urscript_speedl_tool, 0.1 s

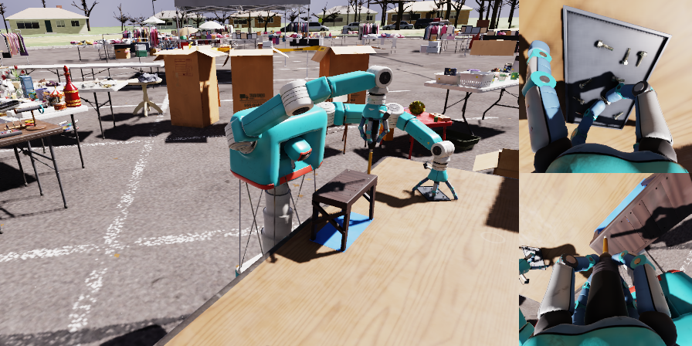R 391 379 1225, -1 100 -1, -81 0 58, 28, tips 0 -20 122, 20 0 123, 0 21 122, -20 0 122. L 769 719 1457, 0 100 0, 54 0 84, 8, tips 0 10 111, 88 0 115, 0 -11 111, -85 0 117. Base. Camera 722, -1 38 93, 100 2 0

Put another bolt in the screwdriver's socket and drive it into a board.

speedl(in_tool([0.000, 0.000, 0.000, 0.00, 0.00, 0.00]), a=5) # right
rq_move(230) # right
set_thumb([0.000, 0.000, 0.000]) # right
set_index([0.000, 0.000, 0.000]) # right
set_middle([0.000, 0.000, 0.000]) # right
set_ring([0.000, 0.000, 0.000]) # right
speedl(in_tool([0.003, 0.002, 0.018, 0.00, 0.00, 0.00]), a=5) # left
rq_move(239) # left
set_thumb([0.000, -0.011, 0.000]) # left
set_index([0.027, 0.000, -0.013]) # left
set_middle([0.000, 0.000, 0.000]) # left
set_ring([-0.025, 0.000, -0.018]) # left
set_base([0.000, 0.000, 0.00])
